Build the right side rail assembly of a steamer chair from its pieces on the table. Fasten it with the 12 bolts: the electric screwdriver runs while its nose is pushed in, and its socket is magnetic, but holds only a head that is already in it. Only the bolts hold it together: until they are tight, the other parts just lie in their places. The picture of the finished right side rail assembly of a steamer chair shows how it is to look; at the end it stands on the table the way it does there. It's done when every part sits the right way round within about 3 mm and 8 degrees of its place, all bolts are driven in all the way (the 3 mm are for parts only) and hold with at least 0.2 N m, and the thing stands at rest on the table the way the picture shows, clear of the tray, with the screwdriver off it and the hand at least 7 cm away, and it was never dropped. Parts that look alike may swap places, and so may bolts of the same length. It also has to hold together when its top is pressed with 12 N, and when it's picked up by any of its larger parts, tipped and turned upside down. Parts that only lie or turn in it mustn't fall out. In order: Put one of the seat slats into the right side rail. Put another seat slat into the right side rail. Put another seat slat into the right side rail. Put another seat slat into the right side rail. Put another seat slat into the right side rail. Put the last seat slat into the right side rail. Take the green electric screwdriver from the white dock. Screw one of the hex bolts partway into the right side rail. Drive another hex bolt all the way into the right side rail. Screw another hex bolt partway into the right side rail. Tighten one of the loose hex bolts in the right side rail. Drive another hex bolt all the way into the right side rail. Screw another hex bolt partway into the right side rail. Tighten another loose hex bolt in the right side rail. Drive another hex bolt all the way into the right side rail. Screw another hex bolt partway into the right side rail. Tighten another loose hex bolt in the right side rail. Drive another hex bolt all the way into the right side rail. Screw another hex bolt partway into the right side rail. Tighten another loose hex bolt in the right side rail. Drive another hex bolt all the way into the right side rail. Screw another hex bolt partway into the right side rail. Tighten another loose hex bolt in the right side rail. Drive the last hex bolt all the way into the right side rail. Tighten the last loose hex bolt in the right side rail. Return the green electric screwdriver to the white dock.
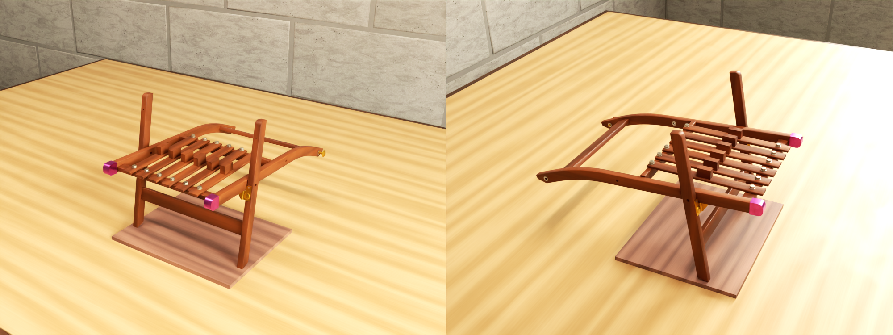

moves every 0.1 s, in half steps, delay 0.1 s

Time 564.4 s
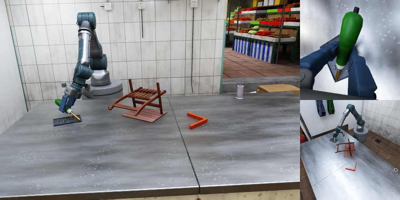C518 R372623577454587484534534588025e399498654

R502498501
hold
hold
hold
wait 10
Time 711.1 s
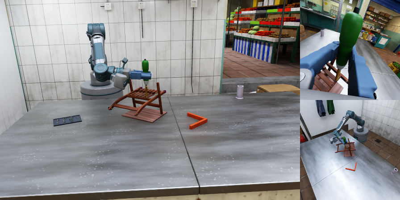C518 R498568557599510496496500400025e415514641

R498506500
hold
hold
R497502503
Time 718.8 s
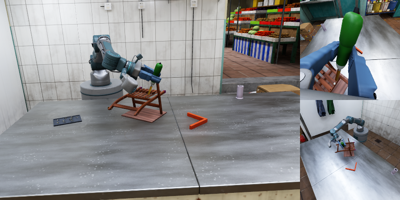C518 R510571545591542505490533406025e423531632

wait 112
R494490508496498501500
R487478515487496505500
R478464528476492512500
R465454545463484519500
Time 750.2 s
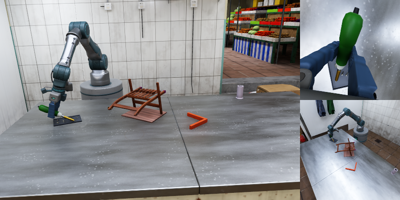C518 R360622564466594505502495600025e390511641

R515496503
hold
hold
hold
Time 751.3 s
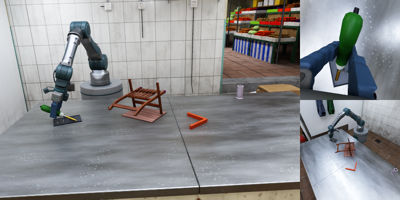C518 R362622564466594505502496600025e391511642

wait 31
R502496501
R506496501
R510496500
R512498499500498500500
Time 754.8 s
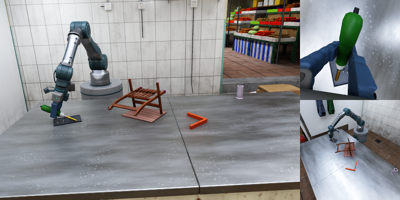C518 R363622564465594505502495600025e391511642

R512496499
R512496499500496502500
R513496501
R511496510500504500500
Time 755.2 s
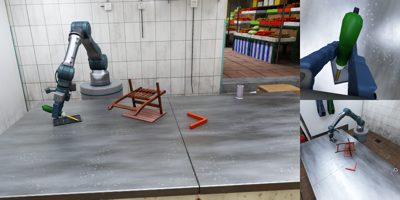C518 R366622563465594505499495600025e393511641

R508496517500514500500
R505496513
hold
R503496503
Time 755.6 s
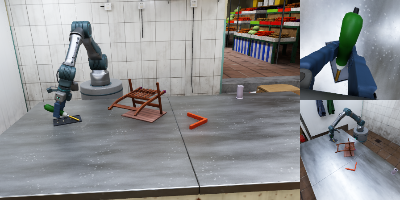C518 R367622565466594507506495600025e393511642

hold
hold
hold
hold
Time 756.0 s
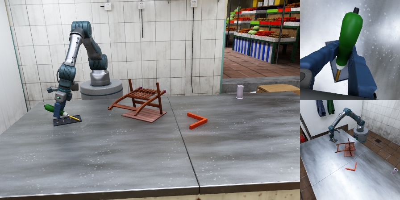C518 R367622565466594507506495600025e393511642

hold
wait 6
R500496502499500502500
hold
hold
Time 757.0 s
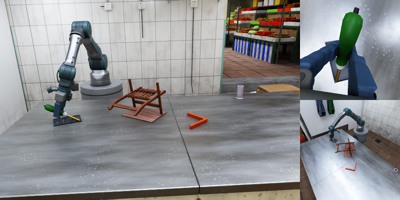C518 R367622565466594506506495600025e393510642

hold
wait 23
R501496504500504502500
R503496514504512501500
R505496521506518501500
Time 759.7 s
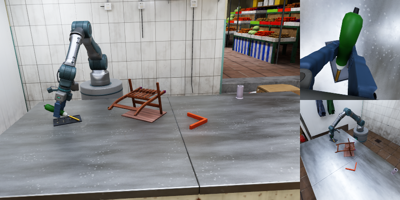C518 R367622566466594507507495600025e393511642

R505496523506520501500
R505496519504516501500
R505496511504510501500
hold
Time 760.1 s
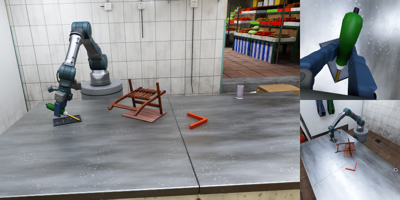C518 R368622570467593515520491598025e393512641

hold
R502498500496498501500
R501498498486494503500
R499500496479490505500
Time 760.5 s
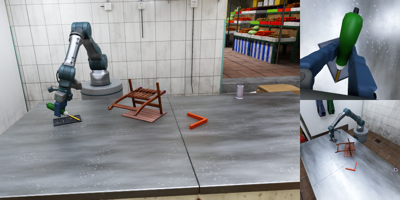C518 R368622569468593515520492598025e393510642

R499500496475488506500
R499500496477486505500
R499498496477486505500
R499498496477488505500
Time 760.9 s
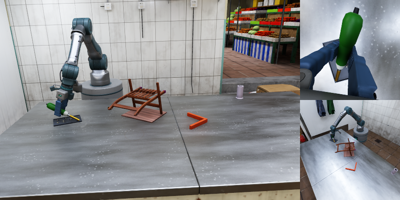C518 R368622568465593498513507599025e394505646

R499498496477488505500
R499498496481488505500
hold
hold
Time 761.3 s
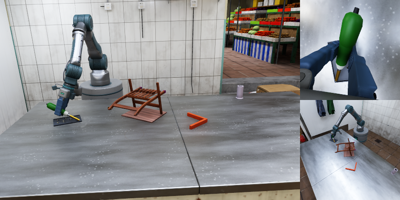C518 R367623567463590479504524597025e394500651

hold
hold
hold
hold
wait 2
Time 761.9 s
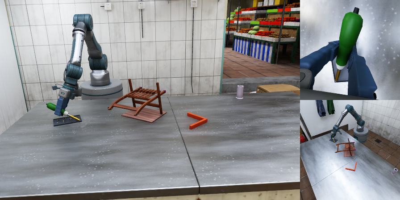C518 R367623567463590479504524597025e394500651

hold
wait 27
R500494502
R499492502
R495488503
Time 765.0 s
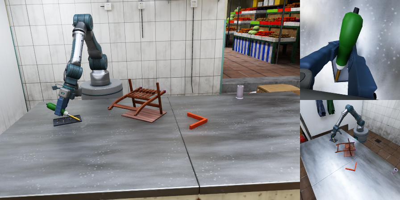C518 R367623567463590479504524597025e394500652

R487482505498500500500
R480478511
R472476521
R471476523
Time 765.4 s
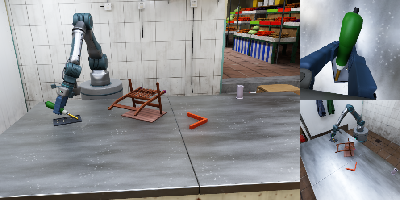C518 R365620568463590479503524597025e393499653

R473478523
R481484517
hold
hold
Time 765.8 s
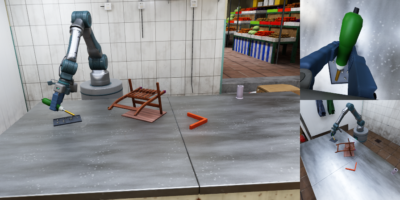C518 R360617572463590478503525597025e391495657

hold
hold
R500494502
hold
hold
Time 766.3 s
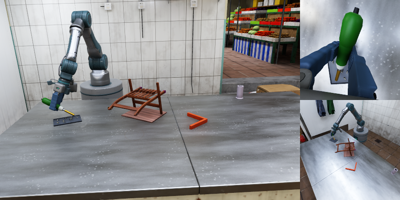C518 R359617572463590478503525597025e391495657

hold
hold
hold
hold
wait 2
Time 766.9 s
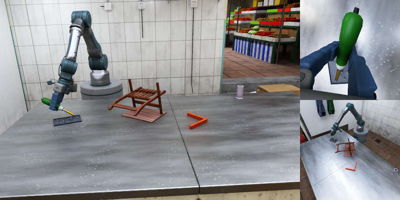C518 R359617572463590479504525597025e391495657

hold
hold
hold
hold
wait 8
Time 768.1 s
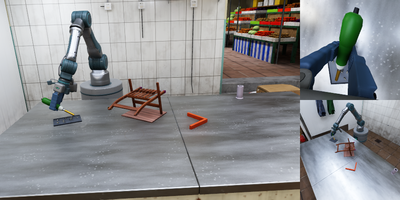C518 R359617572463590479504525597025e391495657

hold
hold
hold
hold
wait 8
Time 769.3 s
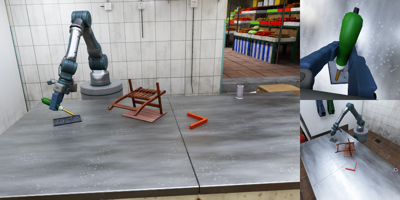C518 R359617572463590479504525597025e391495657

hold
hold
hold
hold
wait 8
